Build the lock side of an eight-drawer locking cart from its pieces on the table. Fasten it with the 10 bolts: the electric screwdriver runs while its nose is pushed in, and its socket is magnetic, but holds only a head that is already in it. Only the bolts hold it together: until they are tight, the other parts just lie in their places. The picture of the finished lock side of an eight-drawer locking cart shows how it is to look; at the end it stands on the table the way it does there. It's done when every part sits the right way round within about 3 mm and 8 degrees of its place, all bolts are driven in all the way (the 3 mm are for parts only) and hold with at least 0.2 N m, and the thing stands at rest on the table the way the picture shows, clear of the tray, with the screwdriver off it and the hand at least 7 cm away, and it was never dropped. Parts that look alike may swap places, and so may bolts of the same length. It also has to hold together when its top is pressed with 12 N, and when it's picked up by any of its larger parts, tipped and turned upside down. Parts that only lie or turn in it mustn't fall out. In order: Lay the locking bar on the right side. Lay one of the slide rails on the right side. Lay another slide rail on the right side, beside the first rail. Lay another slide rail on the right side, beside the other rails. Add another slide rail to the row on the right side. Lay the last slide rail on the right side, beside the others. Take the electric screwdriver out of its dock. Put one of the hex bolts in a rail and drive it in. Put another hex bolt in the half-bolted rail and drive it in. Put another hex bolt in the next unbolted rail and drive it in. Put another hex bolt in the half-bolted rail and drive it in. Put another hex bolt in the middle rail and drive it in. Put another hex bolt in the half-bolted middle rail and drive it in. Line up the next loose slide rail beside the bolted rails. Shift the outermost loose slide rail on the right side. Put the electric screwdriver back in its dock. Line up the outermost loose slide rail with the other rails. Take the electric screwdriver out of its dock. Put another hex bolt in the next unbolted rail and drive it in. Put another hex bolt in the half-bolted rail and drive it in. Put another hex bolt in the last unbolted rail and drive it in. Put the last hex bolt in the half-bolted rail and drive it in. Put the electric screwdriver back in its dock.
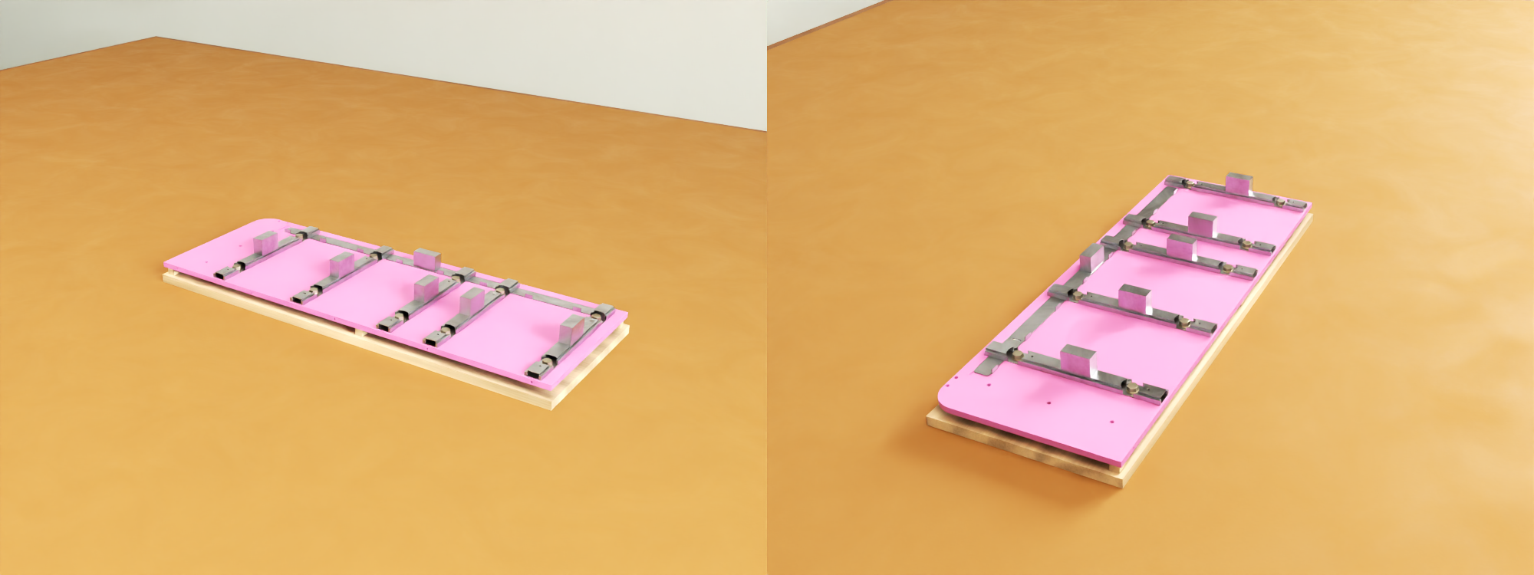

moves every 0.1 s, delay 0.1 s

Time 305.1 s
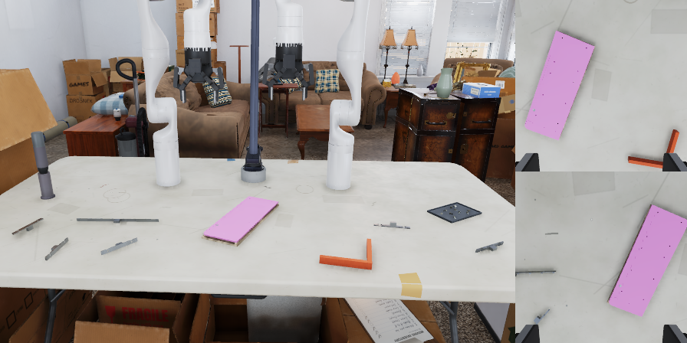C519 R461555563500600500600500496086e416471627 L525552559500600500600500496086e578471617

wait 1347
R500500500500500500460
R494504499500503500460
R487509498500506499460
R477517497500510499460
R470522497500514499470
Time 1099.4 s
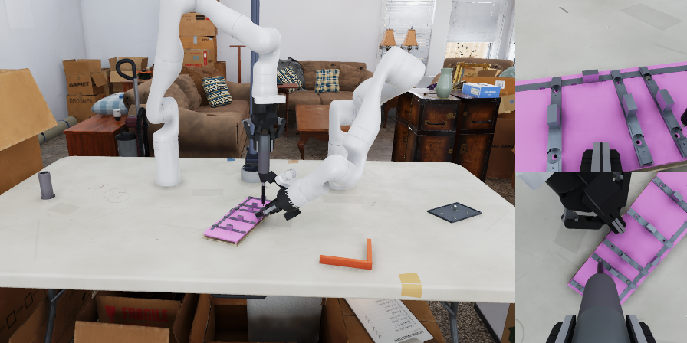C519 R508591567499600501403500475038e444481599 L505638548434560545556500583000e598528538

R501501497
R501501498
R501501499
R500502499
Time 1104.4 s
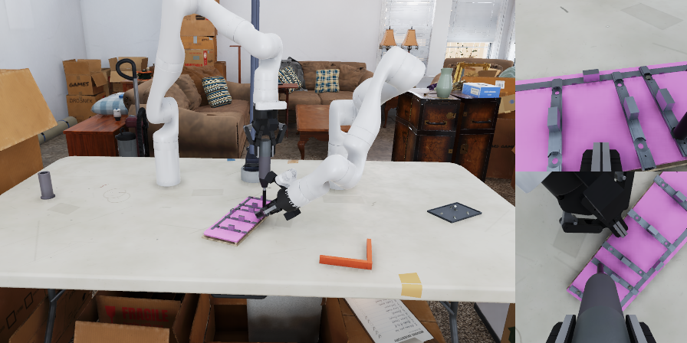C519 R509595565499600501403499475038e446483597 L505638547434560545556501583000e598528538

hold
hold
hold
hold
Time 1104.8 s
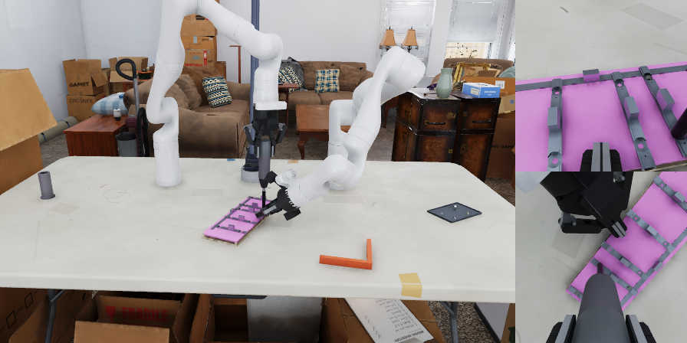C519 R509595565498600501403499475038e446483597 L505638547434560545556501583000e598528538

hold
hold
hold
hold
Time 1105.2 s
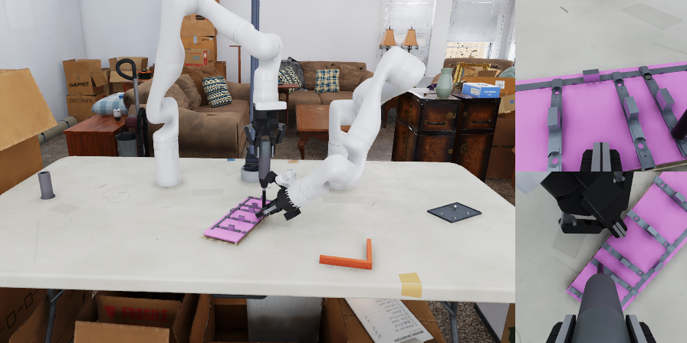C519 R509595565499600501403499475038e446483597 L505638547434560545556501583000e598528538

hold
hold
hold
hold
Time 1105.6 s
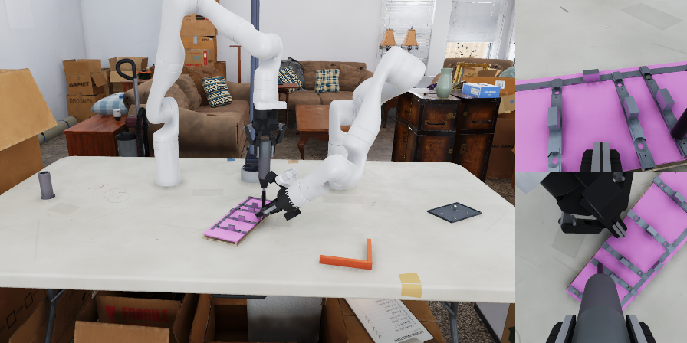C519 R509595565499600501403499475038e446483597 L505638547434560545556501583000e598528538

hold
hold
hold
hold
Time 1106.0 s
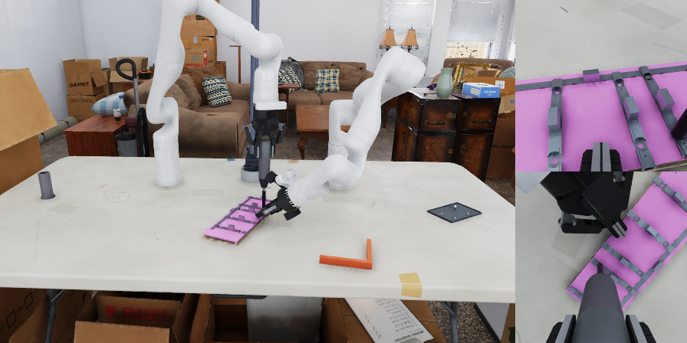C519 R509595565499600501403499475038e446483597 L505638547434560545556501583000e598528538

hold
hold
hold
hold
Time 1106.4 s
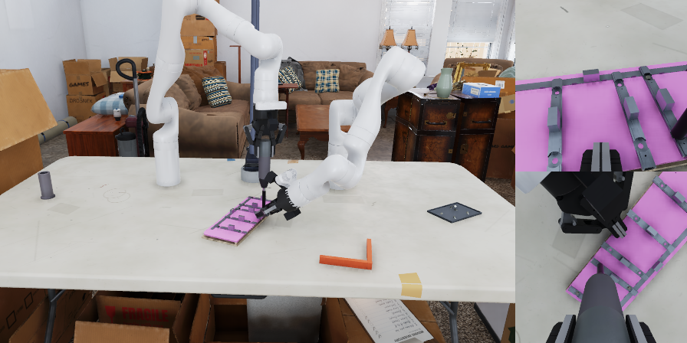C519 R509595565499600501403499475038e446483597 L505638547434560545556501583000e598528538

hold
hold
hold
hold
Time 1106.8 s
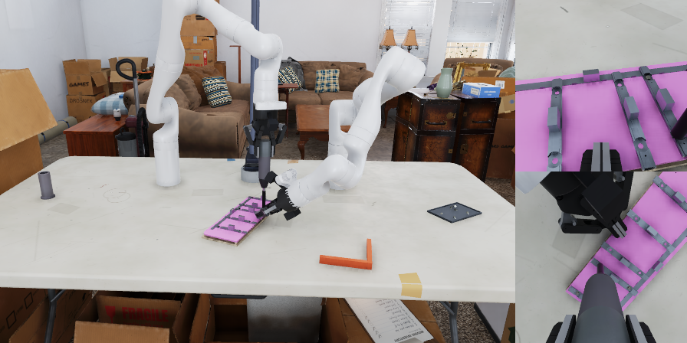C519 R509595565499600501403499475038e446483597 L505638547434560545556501583000e598528538

hold
hold
hold
hold
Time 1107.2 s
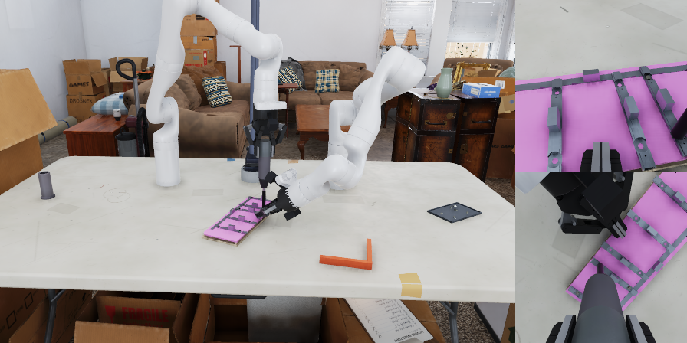C519 R509595565499600500403499475038e446483597 L505638547434560545556501583000e598528538

hold
hold
hold
hold
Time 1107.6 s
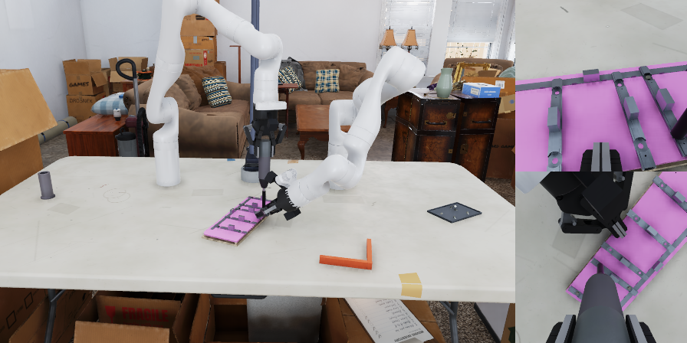C519 R509595565499600500403499475038e446483597 L505638547434560545556501583000e598528538

R500501500
hold
R500502501
R500504501
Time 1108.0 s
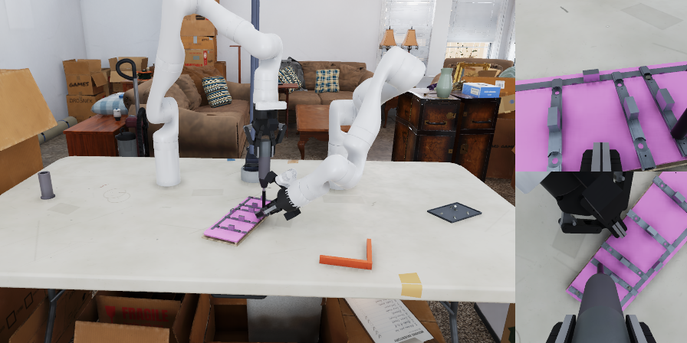C519 R509595565499600501403499475038e446483597 L505638547434560545556501583000e598528538

R500504501
R500504500
hold
R500504500
